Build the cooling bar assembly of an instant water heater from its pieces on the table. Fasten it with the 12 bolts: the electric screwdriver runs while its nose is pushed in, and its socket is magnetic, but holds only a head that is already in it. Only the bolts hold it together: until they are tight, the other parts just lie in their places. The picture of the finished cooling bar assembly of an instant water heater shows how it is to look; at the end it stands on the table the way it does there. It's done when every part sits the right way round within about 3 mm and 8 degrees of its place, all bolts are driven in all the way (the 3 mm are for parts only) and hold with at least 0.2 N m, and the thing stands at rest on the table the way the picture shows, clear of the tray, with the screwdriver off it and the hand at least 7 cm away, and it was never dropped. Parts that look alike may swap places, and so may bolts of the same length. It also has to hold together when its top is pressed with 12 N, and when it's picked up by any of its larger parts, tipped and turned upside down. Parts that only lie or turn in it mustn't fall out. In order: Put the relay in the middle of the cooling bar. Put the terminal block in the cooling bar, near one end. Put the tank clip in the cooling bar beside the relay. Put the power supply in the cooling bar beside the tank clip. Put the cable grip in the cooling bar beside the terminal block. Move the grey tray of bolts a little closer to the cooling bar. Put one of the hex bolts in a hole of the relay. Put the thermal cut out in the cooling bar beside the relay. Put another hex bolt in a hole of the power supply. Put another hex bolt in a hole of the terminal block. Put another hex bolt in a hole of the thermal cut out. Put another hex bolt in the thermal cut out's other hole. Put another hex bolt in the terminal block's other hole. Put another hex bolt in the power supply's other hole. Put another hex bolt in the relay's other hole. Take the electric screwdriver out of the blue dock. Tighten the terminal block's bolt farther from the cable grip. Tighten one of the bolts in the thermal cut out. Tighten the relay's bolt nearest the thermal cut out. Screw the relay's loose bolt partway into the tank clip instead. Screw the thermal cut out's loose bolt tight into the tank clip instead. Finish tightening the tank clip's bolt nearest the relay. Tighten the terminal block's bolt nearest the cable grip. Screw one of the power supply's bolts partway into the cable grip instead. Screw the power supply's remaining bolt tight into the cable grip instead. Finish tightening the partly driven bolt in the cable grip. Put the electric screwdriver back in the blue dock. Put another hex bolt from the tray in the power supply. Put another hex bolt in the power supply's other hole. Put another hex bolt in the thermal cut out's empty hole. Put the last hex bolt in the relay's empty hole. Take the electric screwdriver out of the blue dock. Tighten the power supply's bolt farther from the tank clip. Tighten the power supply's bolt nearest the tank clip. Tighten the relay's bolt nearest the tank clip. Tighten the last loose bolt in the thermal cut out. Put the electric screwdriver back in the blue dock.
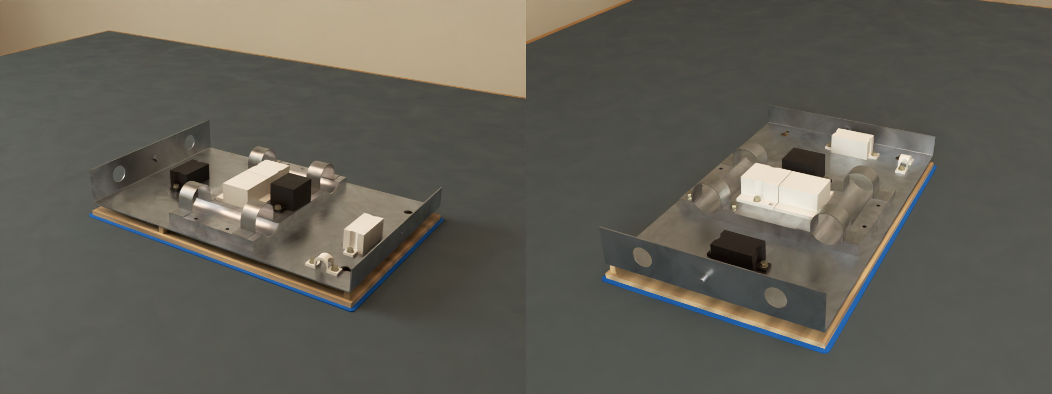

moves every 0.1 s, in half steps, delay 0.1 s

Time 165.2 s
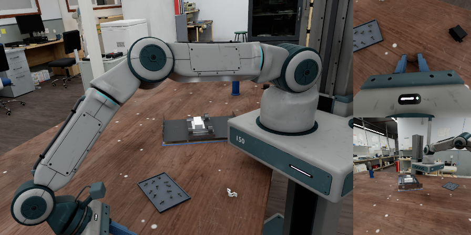C524 R466624355569571514520500402030e480533395

R500478500
R500488502
hold
hold
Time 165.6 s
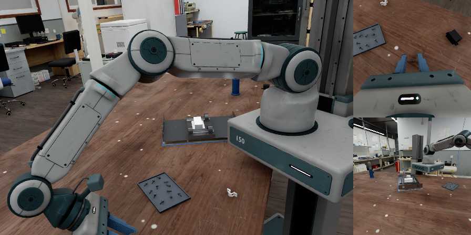C524 R466620355569571514520500402030e481530396

hold
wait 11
R500488504500502502500
R502470510500506504500
R507462528500514508500
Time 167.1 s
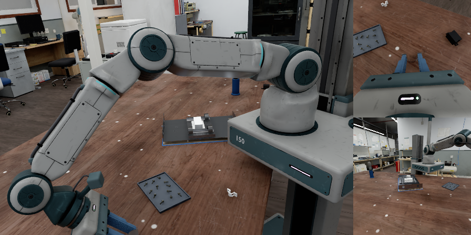C524 R466618356568572513518501402030e481529396

R512466549503522514500
R515472563503530518500e523404563
R515474565503532520500
R515474565503534518500
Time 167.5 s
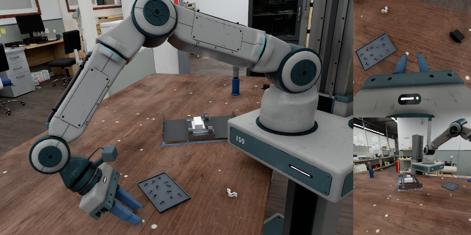C524 R468611366562579503501503400030e484512407

R513474567503534516500
R511478570505534516500
R509480568507534516500
R507484566507534514500
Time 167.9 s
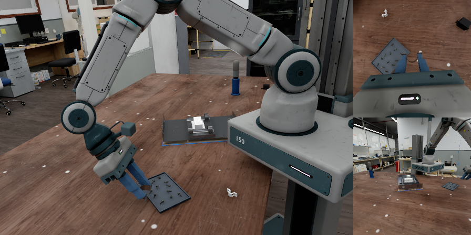C524 R471606381550586491475504403030e491495420

R503486562509536514500
R499492560511536514500
R497496558511534514500
R495496556513532513500
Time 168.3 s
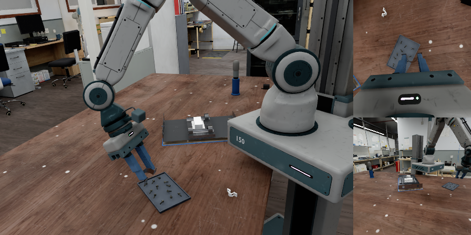C524 R471604394538591485450507413030e500485427

R493496556513534513500
R492496552513534511500
R490498553513534511500
R490500553513534511500
